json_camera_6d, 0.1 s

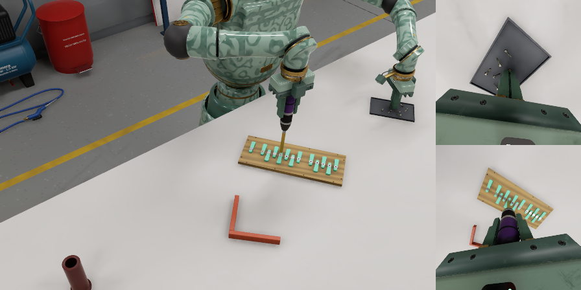R 192 -95 1206, -1 72 70, 90 -29 32, 33. L 614 -140 1516, 6 73 69, -11 -68 73, 2. Base. Camera 1704, 1 -73 -68
{"right": {"position": [0.192, -0.095, 1.206], "rotation": [-0.427, -0.633, 0.646, 0.904, -0.288, 0.316], "gripper": 0.033}, "left": {"position": [0.614, -0.140, 1.516], "rotation": [-0.992, 0.117, -0.037, -0.107, -0.679, 0.727], "gripper": 0.002}, "base": [0.000, 0.000, 0.000]}

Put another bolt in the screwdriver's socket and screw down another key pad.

{"right": {"position": [0.194, -0.097, 1.205], "rotation": [-0.427, -0.635, 0.643, 0.904, -0.288, 0.316], "gripper": 0.023}, "left": {"position": [0.614, -0.139, 1.517], "rotation": [-0.992, 0.118, -0.037, -0.108, -0.679, 0.727], "gripper": 0.000}, "base": [0.000, 0.000, 0.000]}
